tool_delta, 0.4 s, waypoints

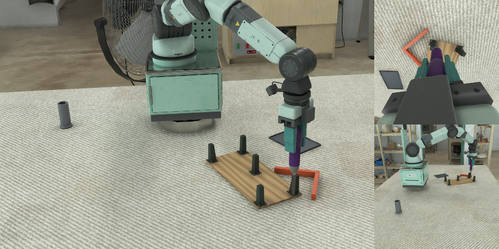R 256 673 1290, 1 100 0, -67 0 -74, 35. Camera 840, -2 42 91, 100 4 0

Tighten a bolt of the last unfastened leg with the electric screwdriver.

R500500506500500500465
